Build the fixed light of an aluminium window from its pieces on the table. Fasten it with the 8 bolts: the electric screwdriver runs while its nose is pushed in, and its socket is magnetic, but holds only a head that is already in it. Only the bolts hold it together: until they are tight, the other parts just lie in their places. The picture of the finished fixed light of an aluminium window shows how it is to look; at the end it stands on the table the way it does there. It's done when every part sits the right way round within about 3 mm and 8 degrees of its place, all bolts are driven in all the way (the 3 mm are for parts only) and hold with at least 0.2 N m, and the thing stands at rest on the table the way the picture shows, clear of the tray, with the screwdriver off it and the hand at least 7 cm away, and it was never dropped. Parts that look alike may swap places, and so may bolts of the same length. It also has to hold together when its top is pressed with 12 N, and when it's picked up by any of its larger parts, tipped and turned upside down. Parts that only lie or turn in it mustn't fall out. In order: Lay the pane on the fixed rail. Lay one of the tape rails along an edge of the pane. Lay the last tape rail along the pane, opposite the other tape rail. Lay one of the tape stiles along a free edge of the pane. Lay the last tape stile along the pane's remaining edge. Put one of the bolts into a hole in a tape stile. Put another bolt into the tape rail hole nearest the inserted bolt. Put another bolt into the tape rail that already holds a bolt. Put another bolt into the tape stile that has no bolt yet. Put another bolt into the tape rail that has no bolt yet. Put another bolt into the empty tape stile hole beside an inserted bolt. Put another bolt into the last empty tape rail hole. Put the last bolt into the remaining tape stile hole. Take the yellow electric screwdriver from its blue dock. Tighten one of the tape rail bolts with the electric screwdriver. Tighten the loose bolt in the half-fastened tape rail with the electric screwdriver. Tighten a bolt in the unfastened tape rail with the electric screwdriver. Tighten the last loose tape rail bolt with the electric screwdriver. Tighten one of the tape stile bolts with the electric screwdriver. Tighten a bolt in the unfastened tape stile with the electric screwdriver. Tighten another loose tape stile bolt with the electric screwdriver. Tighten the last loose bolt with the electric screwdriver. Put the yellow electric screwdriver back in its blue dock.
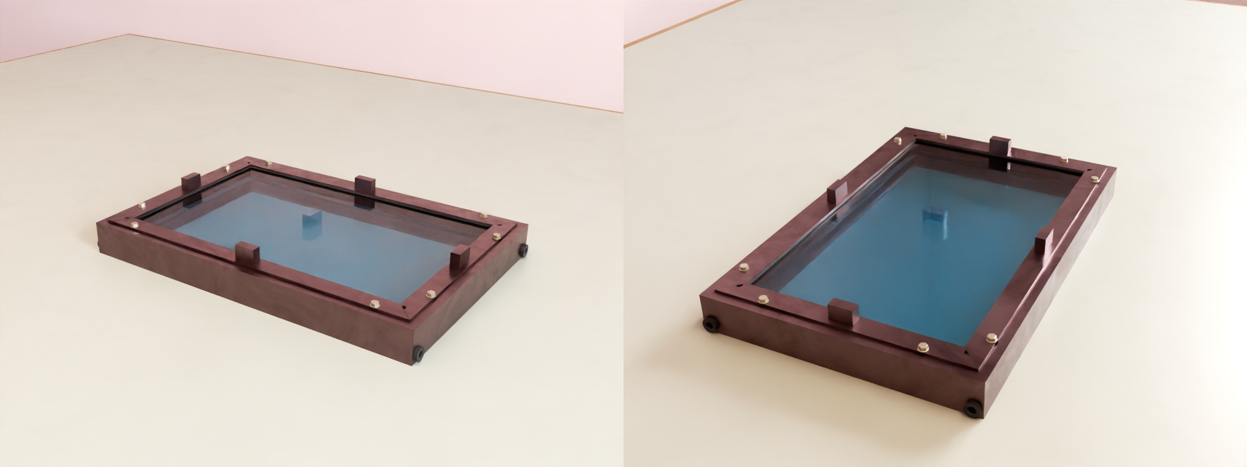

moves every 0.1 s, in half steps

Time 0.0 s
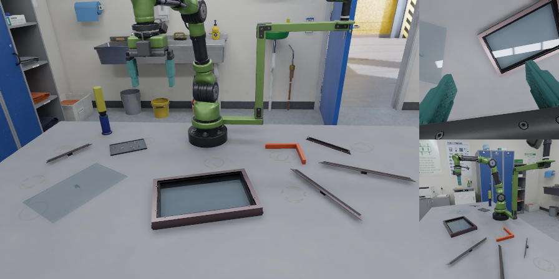C527 R460557454500600500599500487094e487514526

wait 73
R498502500500502500500
R494504499500504500500
R480512498500516500500
R461524496500532500460
R443536496500546500460
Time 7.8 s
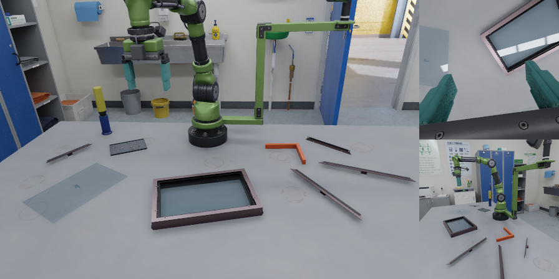C527 R455560454500600500597500474094e485514524

R431546496500556500460
R427550494500562500500
R425552495500564500500
R427552494500564502460
R427552496500564502462
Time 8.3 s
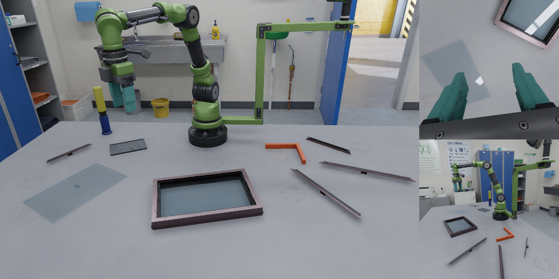C527 R435574453500600501566501425054e479518516

R429552496498562500500
R429552494498562500500
R429554492500564502500
R425556493500564502500
R423554493498564500500
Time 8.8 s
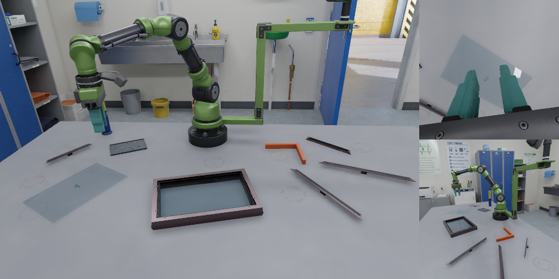C527 R415589451500600501510501401030e469525506

R425552495498564500500
R425552497500562502500
R427552494500560502500
R441544495498552500500
R459532495498540500500
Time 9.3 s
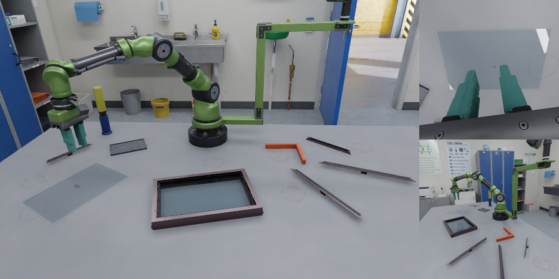C527 R396603450501600501454501411030e457538496

R477518497500524502500
R490506497500510502500
hold
R500500500
R500500500500500500500
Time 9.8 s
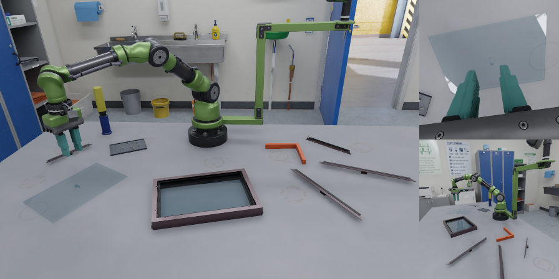C527 R392605449500600500444500417030e455541494

R500500500
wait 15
R500500500500500500488
hold
R500502500
R498516502
R495532507
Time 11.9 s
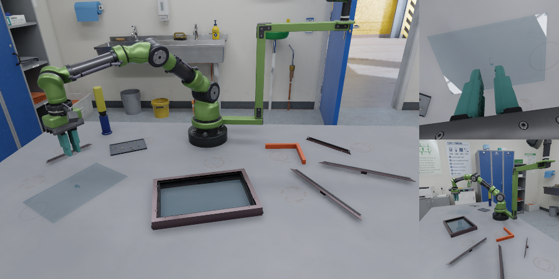C527 R392607450500600501444500417018e455541494

R491550509
R485568514
R482580516
R482582514
R483578514
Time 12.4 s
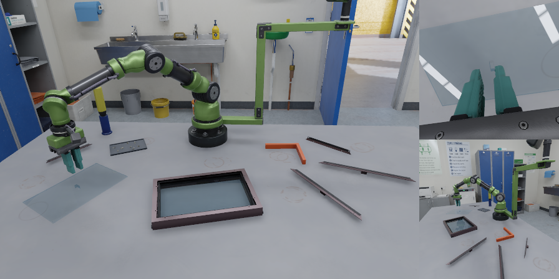C527 R389623453500600501444501417018e451546493

R483568512
R485552508
R488536503
R494528501
R498524498
